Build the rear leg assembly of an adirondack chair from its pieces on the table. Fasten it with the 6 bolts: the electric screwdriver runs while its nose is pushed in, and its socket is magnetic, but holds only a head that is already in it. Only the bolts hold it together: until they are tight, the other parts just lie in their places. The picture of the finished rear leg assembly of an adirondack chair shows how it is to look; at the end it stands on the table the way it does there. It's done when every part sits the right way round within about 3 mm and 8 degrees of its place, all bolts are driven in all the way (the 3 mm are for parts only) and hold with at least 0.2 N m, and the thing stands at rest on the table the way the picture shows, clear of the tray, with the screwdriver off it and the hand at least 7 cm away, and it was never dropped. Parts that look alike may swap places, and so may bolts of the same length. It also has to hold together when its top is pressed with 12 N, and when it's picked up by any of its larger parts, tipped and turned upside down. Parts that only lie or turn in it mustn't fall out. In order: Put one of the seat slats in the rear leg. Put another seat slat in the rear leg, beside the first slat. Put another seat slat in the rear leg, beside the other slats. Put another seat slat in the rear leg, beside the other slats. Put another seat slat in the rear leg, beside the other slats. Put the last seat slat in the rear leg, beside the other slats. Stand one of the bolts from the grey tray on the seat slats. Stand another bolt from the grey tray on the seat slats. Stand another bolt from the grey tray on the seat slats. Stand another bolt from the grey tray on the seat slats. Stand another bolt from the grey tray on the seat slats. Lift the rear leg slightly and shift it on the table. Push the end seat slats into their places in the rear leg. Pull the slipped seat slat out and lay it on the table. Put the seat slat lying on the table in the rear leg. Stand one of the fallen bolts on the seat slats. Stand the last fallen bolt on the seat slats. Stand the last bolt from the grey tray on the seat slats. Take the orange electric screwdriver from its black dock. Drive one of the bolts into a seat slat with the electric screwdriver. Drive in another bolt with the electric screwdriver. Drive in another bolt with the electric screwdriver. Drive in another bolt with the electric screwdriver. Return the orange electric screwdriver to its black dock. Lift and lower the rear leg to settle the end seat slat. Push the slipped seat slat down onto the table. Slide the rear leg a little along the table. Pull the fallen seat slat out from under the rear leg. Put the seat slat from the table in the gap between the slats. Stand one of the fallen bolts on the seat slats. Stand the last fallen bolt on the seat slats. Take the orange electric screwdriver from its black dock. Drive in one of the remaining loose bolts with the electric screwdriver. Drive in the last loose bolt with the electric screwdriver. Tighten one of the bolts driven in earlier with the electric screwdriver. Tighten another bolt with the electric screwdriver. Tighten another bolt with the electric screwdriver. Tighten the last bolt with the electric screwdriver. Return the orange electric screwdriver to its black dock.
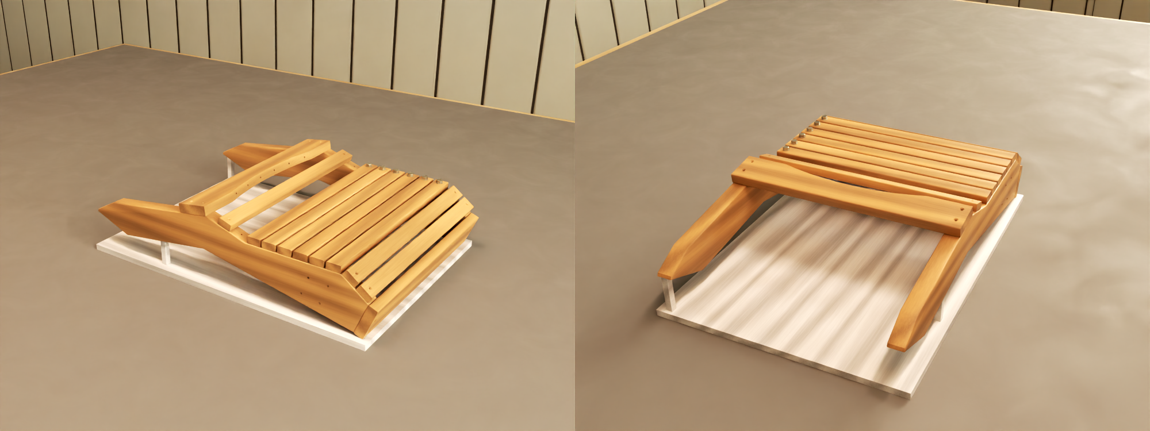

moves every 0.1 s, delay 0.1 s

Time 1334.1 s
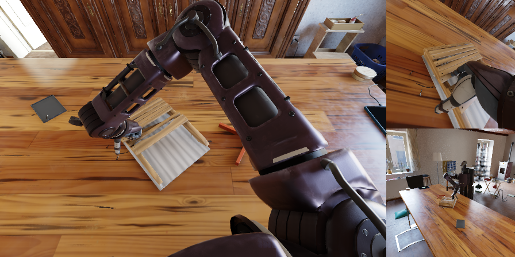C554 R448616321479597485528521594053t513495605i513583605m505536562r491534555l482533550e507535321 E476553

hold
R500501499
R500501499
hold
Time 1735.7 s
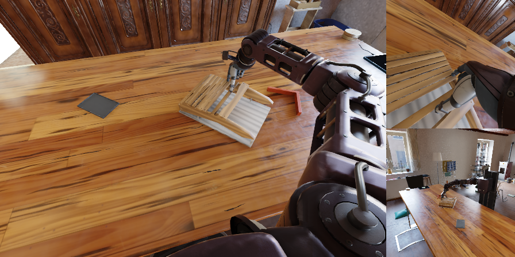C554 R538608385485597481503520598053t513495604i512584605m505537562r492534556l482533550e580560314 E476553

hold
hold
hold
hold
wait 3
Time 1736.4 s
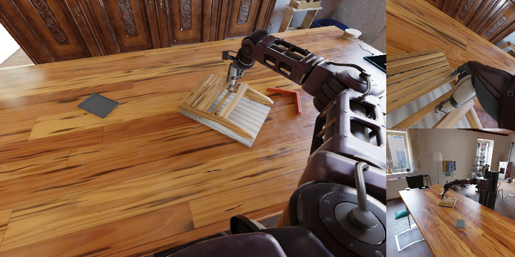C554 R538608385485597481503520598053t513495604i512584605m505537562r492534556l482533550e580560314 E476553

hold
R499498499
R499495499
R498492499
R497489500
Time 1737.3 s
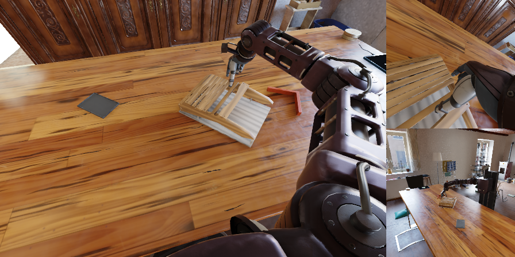C554 R537602386485597481503520598053t513495604i512584605m505537562r492534556l482533550e579558315 E476553

R497489503
hold
R499498499
hold
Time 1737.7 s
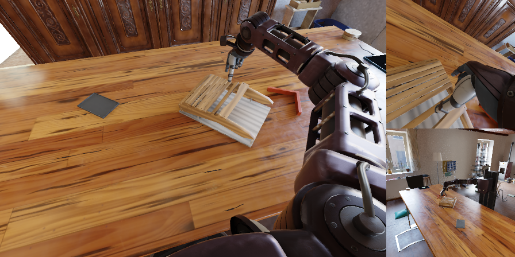C554 R536599388485597481503520598053t513495604i512584605m505537562r492534556l482533550e577557317 E476553

hold
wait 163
R500498499
R500495499e500494500
R500489499
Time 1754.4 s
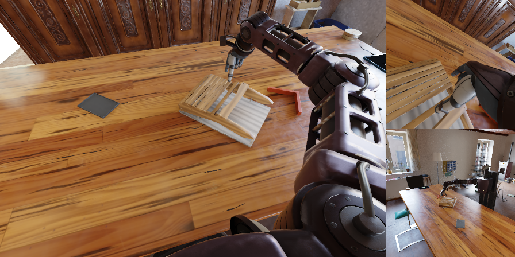C554 R536599388485597481503520598053t513495604i512584605m505537562r492534556l482533550e577557317 E476553

R499484499e500483500
R499479499e500479500
R499473499e500472500
R499470498e500470500
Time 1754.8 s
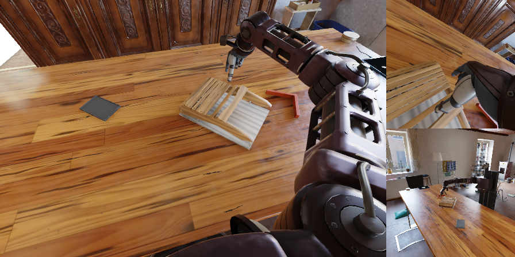C554 R536599388485597481503520598053t513495604i512584605m505537562r492534556l482533550e577557317 E476553

R499466499e501466500
R500462499e500463500
R500460499e500461500
R500458498e500459499
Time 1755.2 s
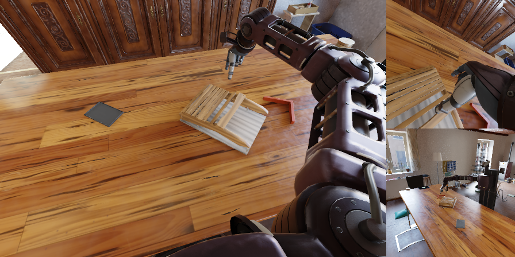C554 R536595388485597481503520598053t513495604i512584605m505537562r492534556l482533550e577553317 E476553

R499458499e499459500
R499460499e499461500
R499461499e499462500
R499463499e500464500
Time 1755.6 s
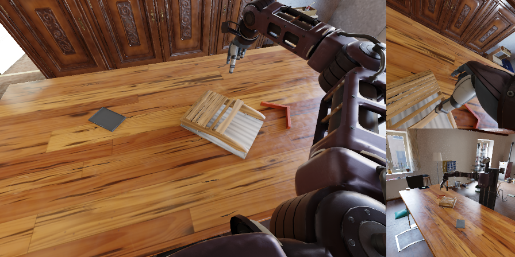C554 R536589388485597481503520598053t513495604i512584605m505537562r492534556l482533550e577547317 E476553

R499466499e500467500
R499471498e501472500
R500476499e501477500
R500482499
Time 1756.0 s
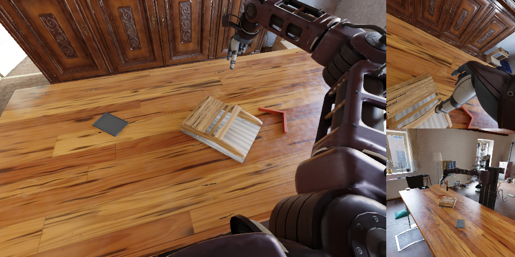C554 R535585388485597481503520598053t513495604i512584605m505537562r492534556l482533550e577544317 E476553

R500488499e501488500
R499493498
hold
hold
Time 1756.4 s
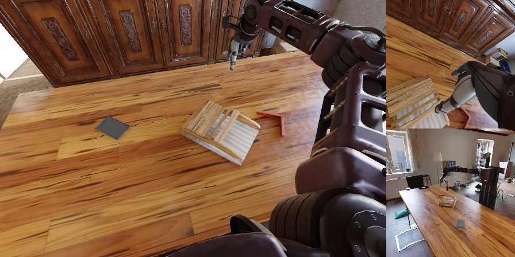C554 R536587388485597481503520598053t513495604i512584605m505537562r492534556l482533550e577545317 E476553

hold
hold
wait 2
B500497499
B499492497
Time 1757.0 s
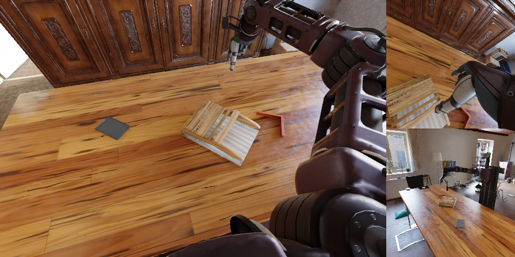C554 R536587388485597481503520598053t513495604i512584605m505537562r492534556l482533550e577545317 E476553

B498486495
B497481492
B496475490
R500499499 B496470488
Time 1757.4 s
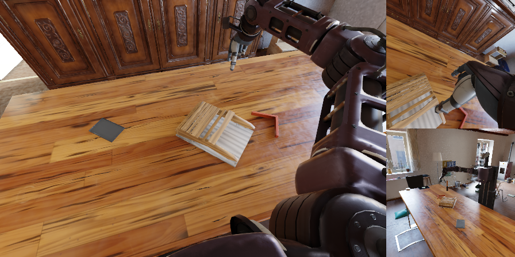C554 R536587388485597481503520598053t513495604i512584605m505537562r492534556l482533550e576545317 E476553

B495466487
B494462485
B493457484
B493454482
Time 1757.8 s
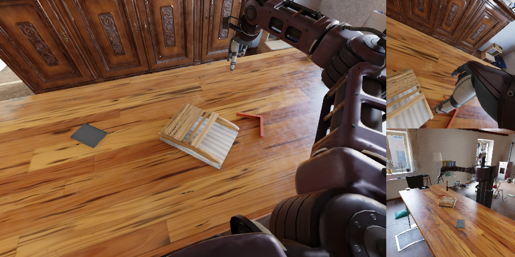C554 R536587388485597481503520598053t513495604i512584605m505537562r492534556l482533550e577545317 E476553

B493450481
B492447479
B491443478
B490441477
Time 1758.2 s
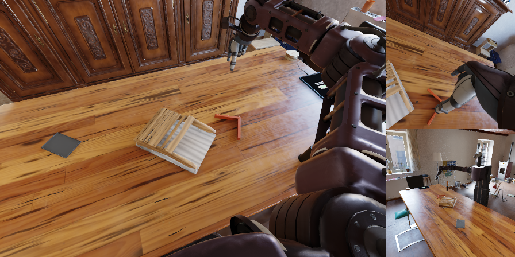C554 R536587388485597481503520598053t513495604i512584605m505537562r492534556l482533550e574545316 E476553

B490438476
B490437475
B490436475
B490436475
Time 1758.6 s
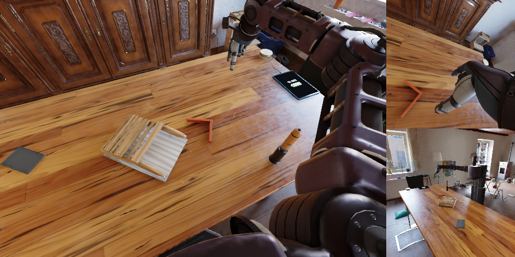C554 R536587388485597481503520598053t513495604i512584605m505537562r492534556l482533550e573545316 E476553

B490436475
B490435475
B490436475
B490437476
